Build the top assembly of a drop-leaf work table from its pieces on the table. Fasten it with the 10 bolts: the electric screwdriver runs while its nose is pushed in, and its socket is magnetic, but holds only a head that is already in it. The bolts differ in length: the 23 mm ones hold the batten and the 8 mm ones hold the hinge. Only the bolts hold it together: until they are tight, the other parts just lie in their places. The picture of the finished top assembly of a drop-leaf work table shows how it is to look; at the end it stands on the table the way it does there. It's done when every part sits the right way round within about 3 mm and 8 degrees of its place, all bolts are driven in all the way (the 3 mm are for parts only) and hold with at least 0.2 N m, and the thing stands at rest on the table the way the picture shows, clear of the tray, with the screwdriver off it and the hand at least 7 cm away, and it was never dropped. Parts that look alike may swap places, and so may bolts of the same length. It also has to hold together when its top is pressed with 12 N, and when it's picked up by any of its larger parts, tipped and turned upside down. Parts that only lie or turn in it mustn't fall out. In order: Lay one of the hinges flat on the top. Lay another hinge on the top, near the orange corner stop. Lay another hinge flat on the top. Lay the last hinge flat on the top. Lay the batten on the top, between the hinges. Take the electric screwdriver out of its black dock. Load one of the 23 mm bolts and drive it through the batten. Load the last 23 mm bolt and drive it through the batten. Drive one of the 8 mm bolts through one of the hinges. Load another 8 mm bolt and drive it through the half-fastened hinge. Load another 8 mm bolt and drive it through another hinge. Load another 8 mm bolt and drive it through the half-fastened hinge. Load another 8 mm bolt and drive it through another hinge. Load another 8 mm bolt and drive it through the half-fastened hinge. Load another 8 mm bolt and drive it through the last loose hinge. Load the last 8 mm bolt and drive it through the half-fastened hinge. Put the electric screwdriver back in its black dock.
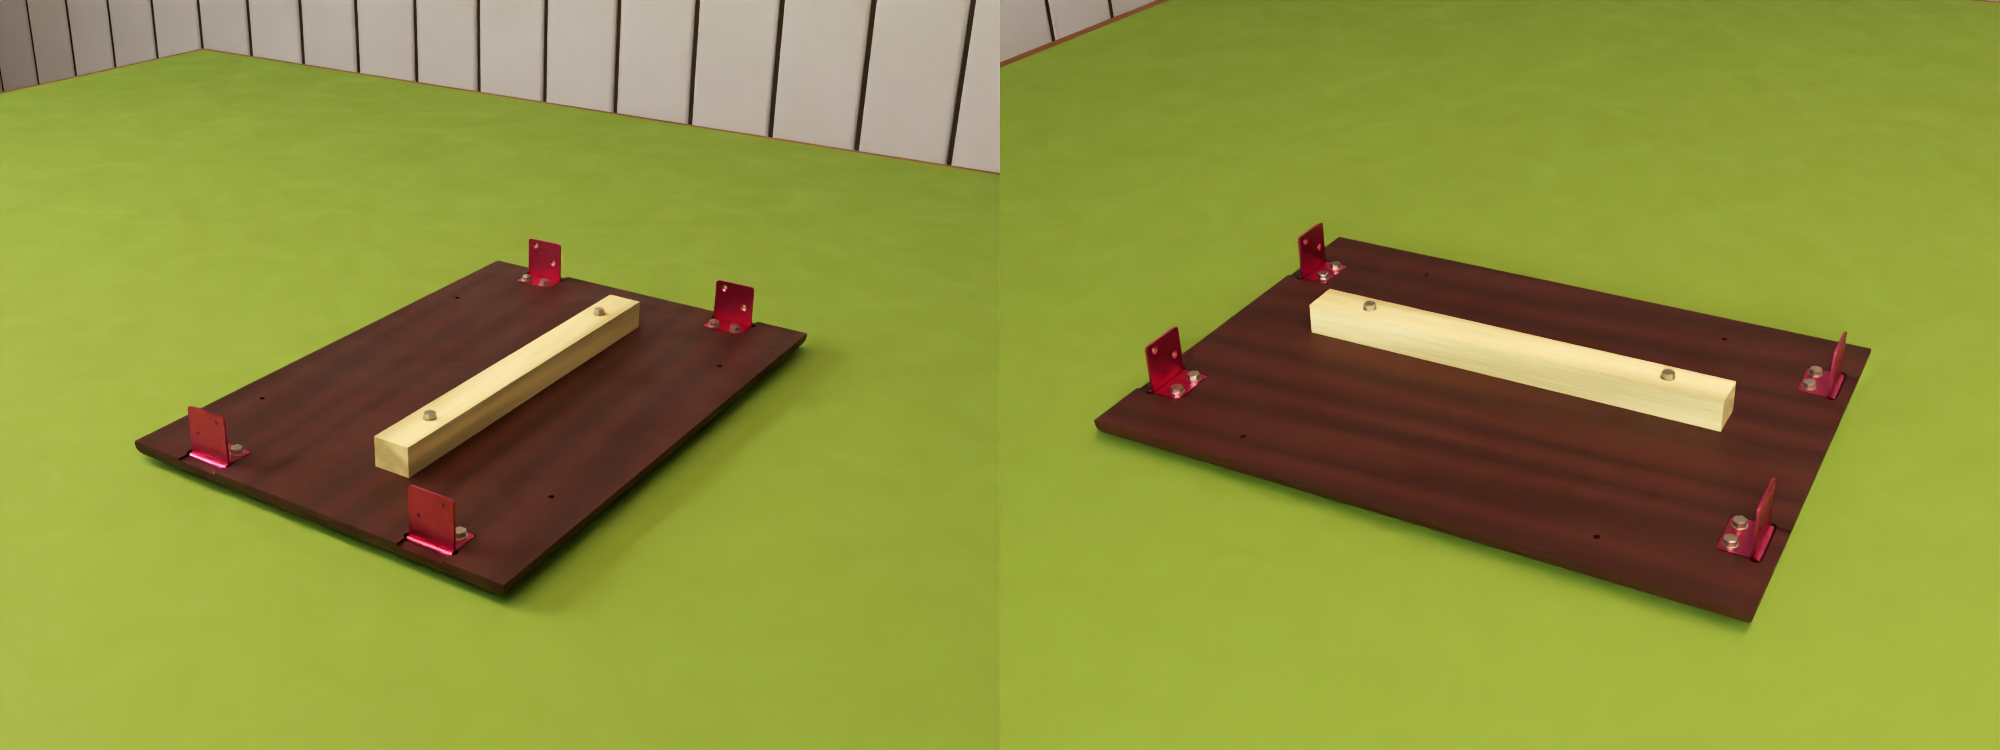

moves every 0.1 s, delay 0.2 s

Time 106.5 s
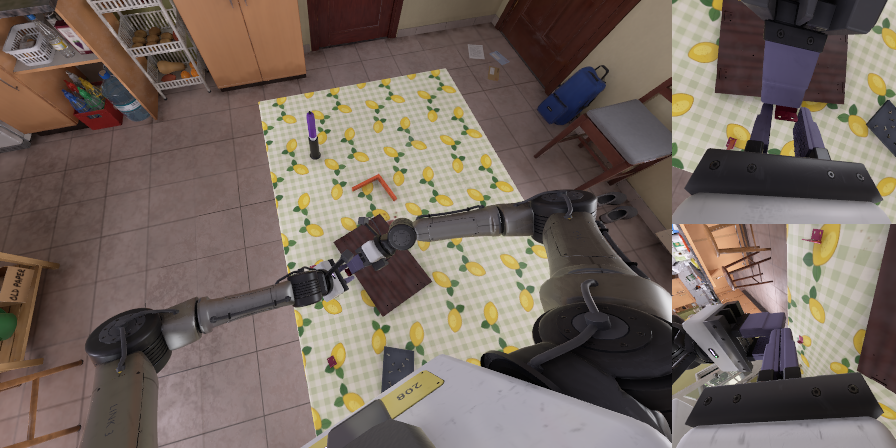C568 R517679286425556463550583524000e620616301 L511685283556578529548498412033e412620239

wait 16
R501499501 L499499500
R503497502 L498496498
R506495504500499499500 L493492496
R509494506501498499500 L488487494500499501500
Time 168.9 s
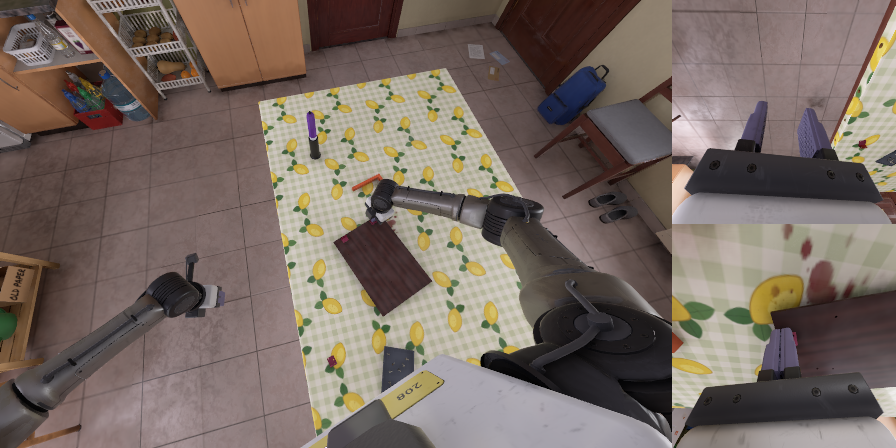C568 R539710337500600503552503415000e602628303 L414684262502600497600498508040e378596201

hold
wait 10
R500500500500500500526
hold
hold
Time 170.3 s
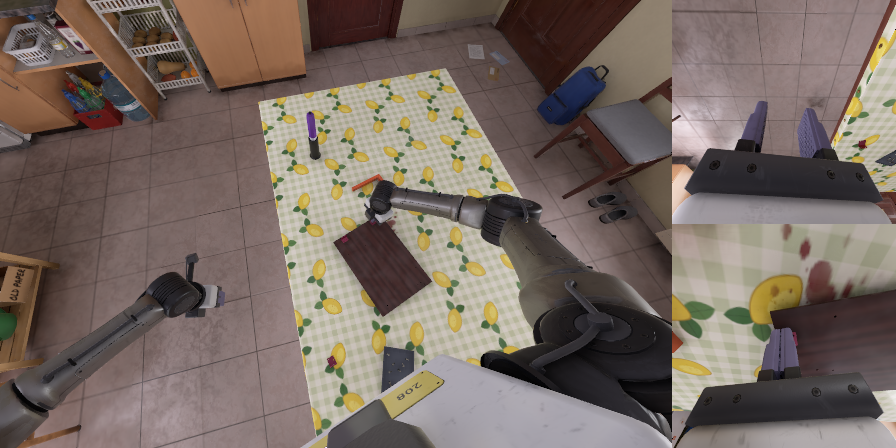C568 R539710337501600504552503415000e601628303 L414684262502600497600498508040e378596201

hold
hold
hold
hold
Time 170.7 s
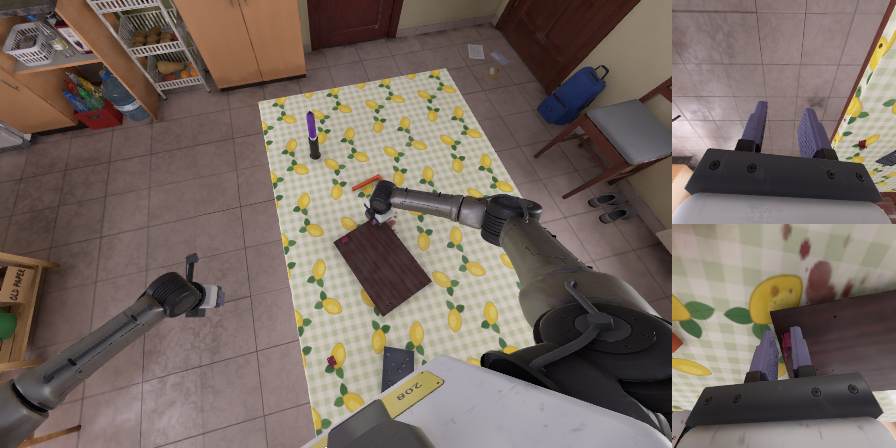C568 R539710337501600504552503415023e601628303 L414684262502600497600498508040e378596201

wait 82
R500496500
R500491499
R500484499
R501479499
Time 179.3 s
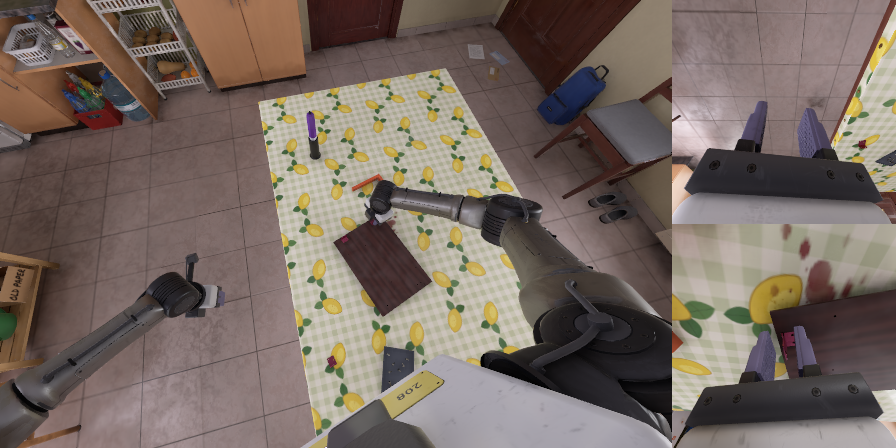C568 R539710336501600504552503415026e602628303 L414684262502600497600498508040e378596201

R500477500
R500478501e507488506
R499483501
R500489501
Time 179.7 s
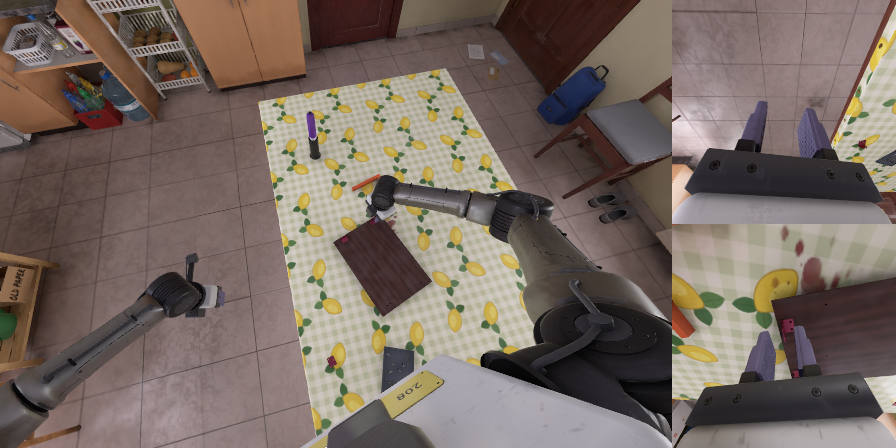C568 R539701336501600504552503415026e605624304 L414684262502600497600498508040e378596201

hold
R500499499
hold
hold
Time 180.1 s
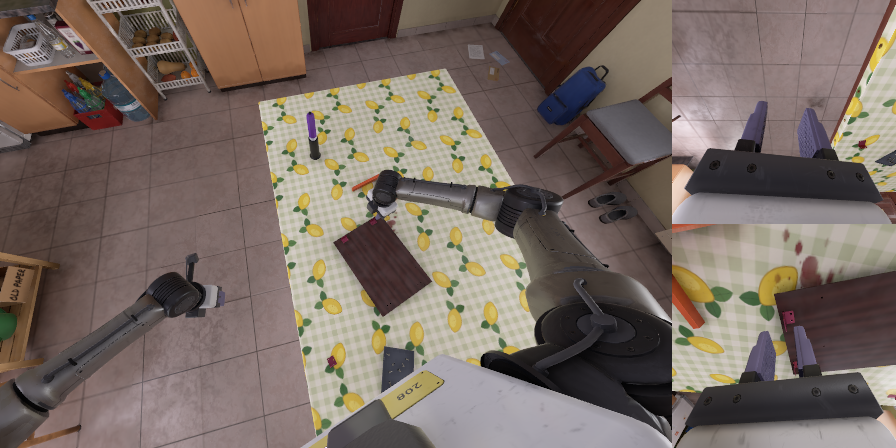C568 R539696337501600504552503415026e607622305 L414685262502600497600498508040e378596201

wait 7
B500500501
B500500505
B500500510
B501500515
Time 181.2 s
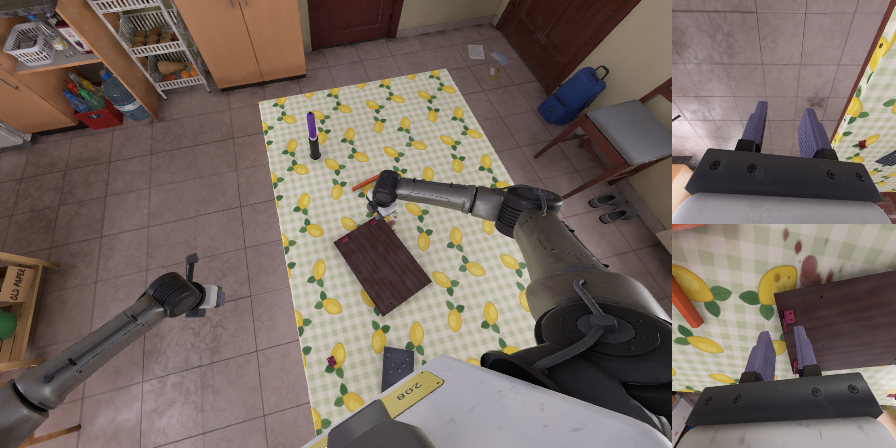C568 R539696336501600504552503415026e607622305 L414685262502600497600498508040e378596201

B502499519
B502499524
B502500528
B502499533
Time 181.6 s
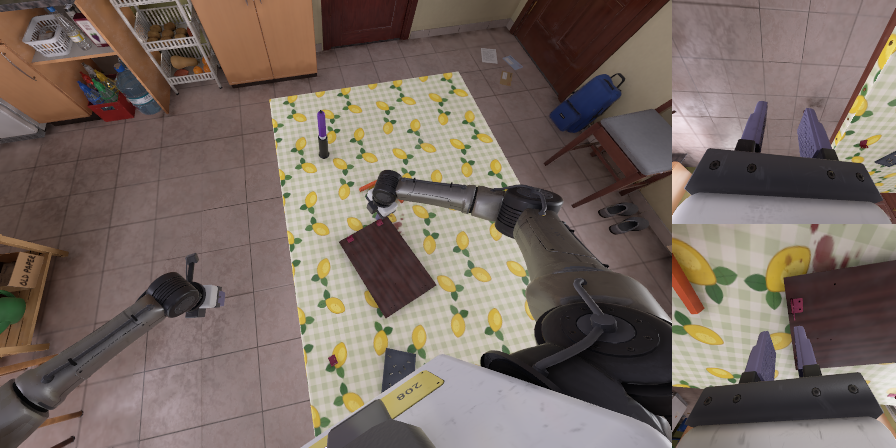C569 R536696332501600504553503415026e605621301 L412684256502600497600498509040e376596196

B503499537
B503499541
B504498545
B504498549
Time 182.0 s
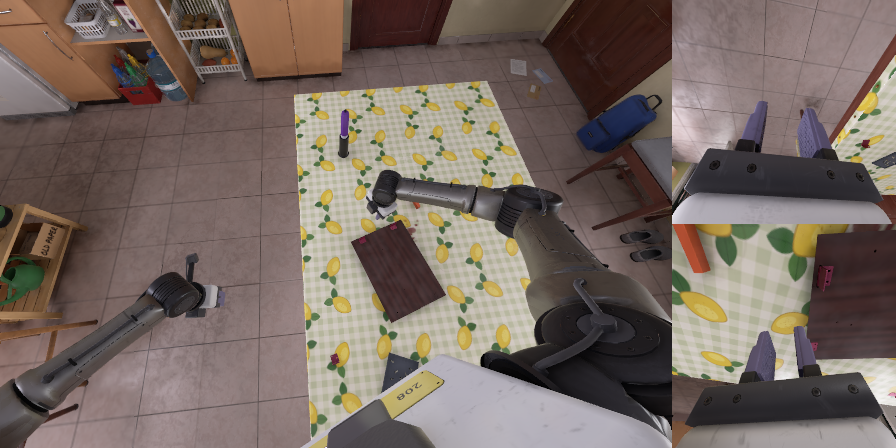C569 R536695336501600504553503415026e605620304 L411683261502600497600498509040e376595202

B505498553
R500500500 B505497556
B506496560
B507496563
